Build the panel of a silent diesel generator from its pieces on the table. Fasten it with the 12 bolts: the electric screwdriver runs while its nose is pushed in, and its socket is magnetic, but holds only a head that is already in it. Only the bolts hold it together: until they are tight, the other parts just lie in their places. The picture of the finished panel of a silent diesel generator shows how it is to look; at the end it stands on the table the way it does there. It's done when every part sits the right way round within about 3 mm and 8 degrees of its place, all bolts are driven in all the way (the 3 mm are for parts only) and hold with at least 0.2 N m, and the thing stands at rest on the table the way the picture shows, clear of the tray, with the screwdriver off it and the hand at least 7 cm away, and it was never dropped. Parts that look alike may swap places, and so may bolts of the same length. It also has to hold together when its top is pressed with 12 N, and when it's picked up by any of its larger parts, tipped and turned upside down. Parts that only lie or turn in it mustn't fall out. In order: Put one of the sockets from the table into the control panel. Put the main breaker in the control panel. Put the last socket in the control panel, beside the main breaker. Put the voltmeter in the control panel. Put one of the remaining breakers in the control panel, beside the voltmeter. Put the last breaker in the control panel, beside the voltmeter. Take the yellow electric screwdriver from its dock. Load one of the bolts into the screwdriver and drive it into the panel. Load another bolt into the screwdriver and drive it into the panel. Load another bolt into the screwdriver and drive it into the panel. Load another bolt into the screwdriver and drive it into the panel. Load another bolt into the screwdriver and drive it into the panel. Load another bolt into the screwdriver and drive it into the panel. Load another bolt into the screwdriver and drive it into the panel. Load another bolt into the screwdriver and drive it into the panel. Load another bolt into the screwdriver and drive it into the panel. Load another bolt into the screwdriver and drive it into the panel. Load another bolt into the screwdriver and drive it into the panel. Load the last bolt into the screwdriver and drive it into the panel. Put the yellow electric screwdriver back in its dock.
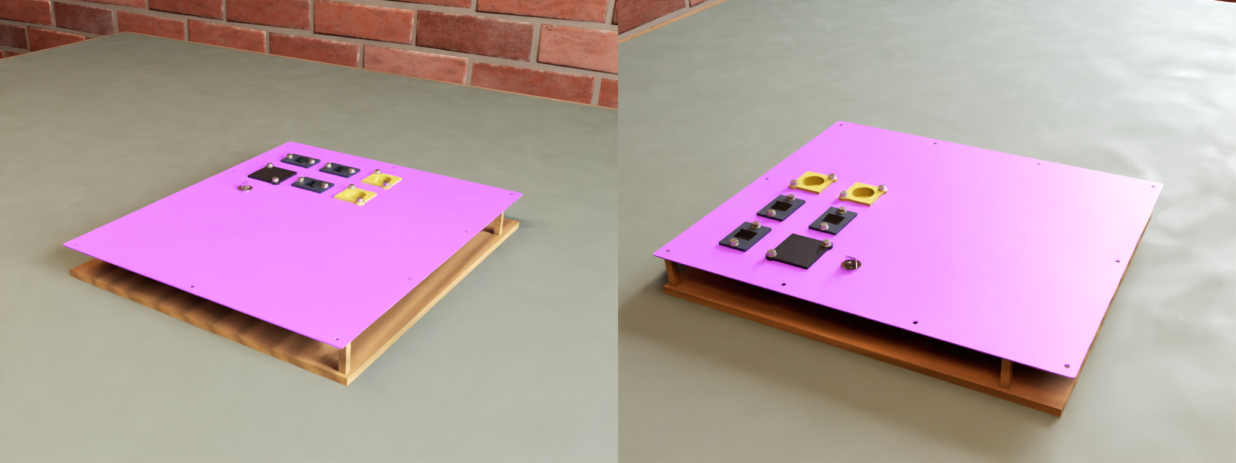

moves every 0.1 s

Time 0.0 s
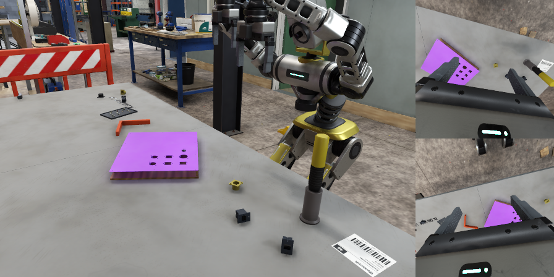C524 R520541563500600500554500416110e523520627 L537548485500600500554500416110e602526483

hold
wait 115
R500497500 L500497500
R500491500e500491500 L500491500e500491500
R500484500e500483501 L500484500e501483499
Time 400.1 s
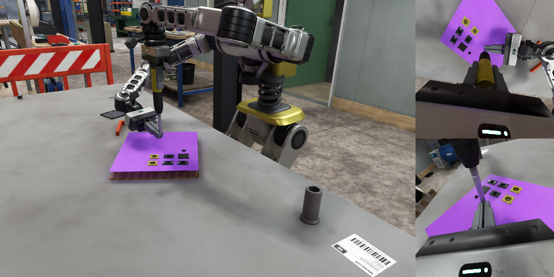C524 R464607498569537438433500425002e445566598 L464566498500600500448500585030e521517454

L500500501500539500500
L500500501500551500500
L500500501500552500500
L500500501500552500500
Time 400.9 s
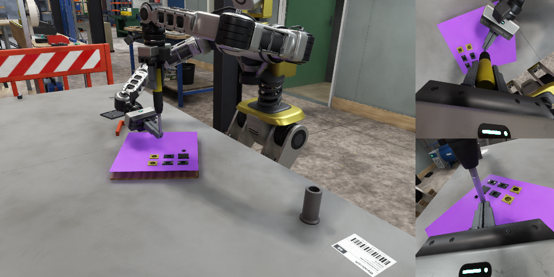C524 R464607498569537438433500425001e445566598 L464566498500600500546500589030e520520454

hold
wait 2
R500500500501500500514
R500500500501500500511
hold
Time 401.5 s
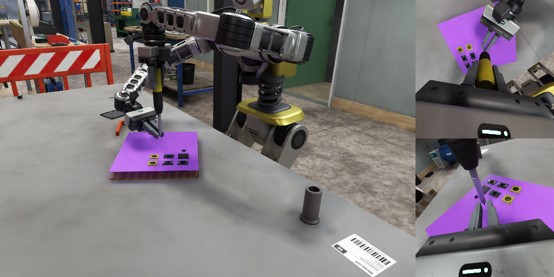C524 R464607498569537438433500425012e445566598 L464566498500600500546500589030e520520454

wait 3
L501498500
L500495500
L500491500
L500489500
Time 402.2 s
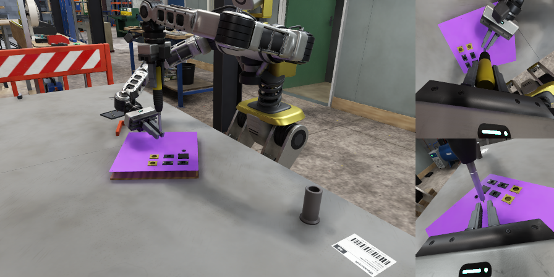C524 R464607498569537438433500425012e445566598 L464564498500600500545500589030e520519454

L502491498
L505497496
L512503491
L519507485
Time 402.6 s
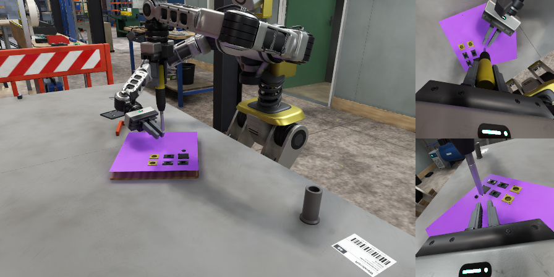C524 R464607498569537438433500425012e445566598 L468563495500600500546500589030e522519452

L526509479
L532510474
L534513471
L532515472
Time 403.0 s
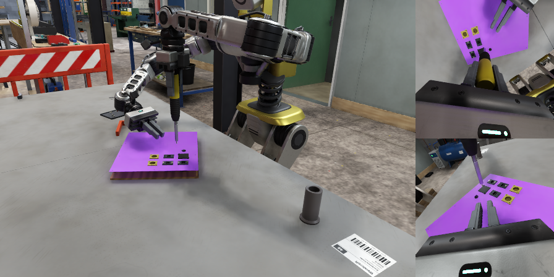C524 R464607498569537438433500425012e445566598 L479568485499600500545500589030e535522441

L526515477
L519514483e523505488
L512511489
L506507495
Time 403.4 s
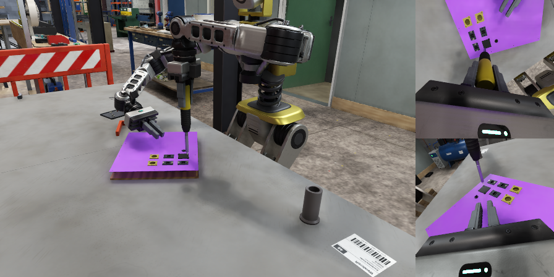C524 R464607498569537438433500425012e445565598 L488574477500600500545500589030e545525435

L501504498
hold
L500499500
hold
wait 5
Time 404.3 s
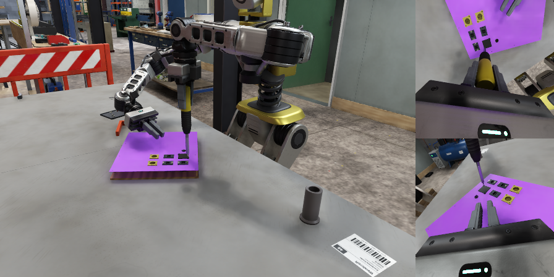C524 R464607498569537438433500425012e445565598 L488575477500600500545500589030e546526435

hold
hold
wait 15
L500500500
L500501500
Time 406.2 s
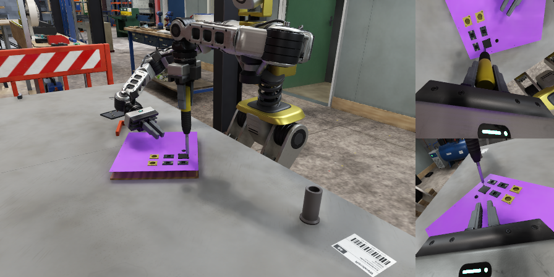C524 R464607498569537438433500425012e446565598 L488575477500600500545500589030e546526435

L500502500
hold
L501501501
hold
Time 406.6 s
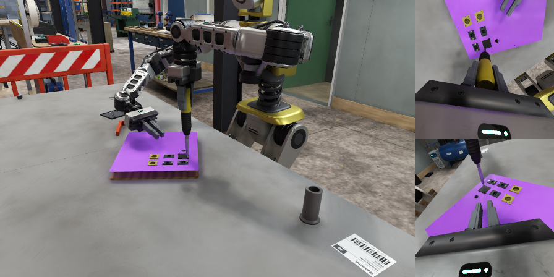C524 R464607498569537438433500425012e445565598 L488576477500600500546500589030e546527434

L500501500
L500500499
L501500499
L500500500
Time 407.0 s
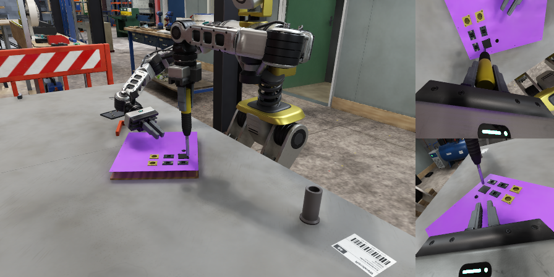C524 R464607498569537438433500425012e446565598 L488577477500600500545500589030e546527434

L498500502
L498499502
L500499500
L501499499
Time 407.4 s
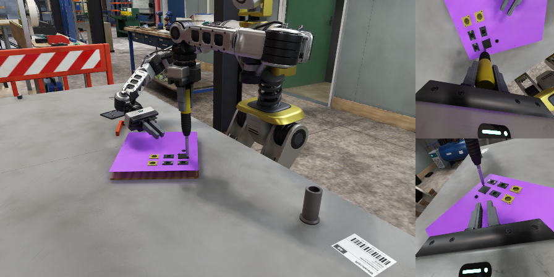C524 R464607498569537438433500425012e446565598 L488577477500600500545500589030e545527435

hold
L501500500
hold
hold
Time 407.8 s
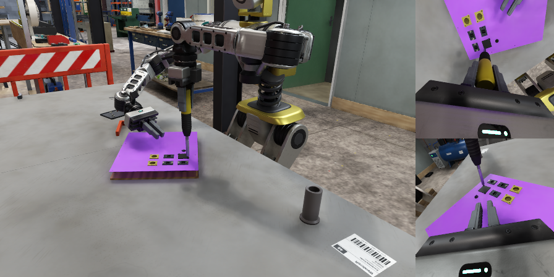C524 R464607498569537438433500425012e446565598 L488577477500600500546500589030e546527434

hold
hold
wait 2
R500500500500500500497
R499500503502502499506
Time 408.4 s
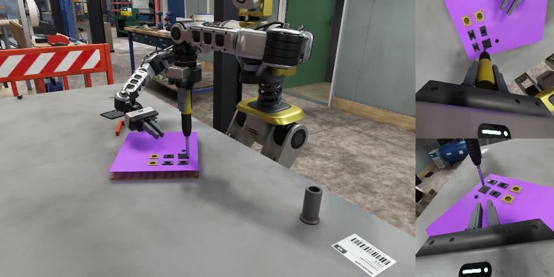C524 R464607498569537438433500425012e446565598 L488577477500600500545500589030e546527434

R496501506506504497500
R491501513514507493500 L500500500
R485502520522512489500 L499502500
R480502527528517486500
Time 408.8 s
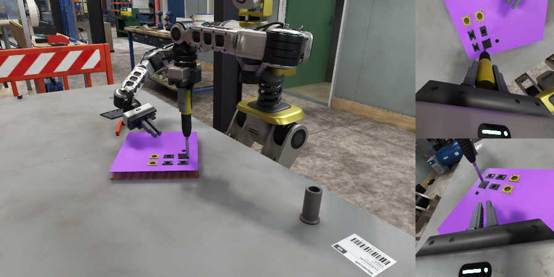C524 R461608503566543439427521435008e444561602 L488578477500600500545500589030e546527434

R478503531532520484500 L500500500
R476503533534523483500e494472520
R476503533534525483500
R475502533533527483500
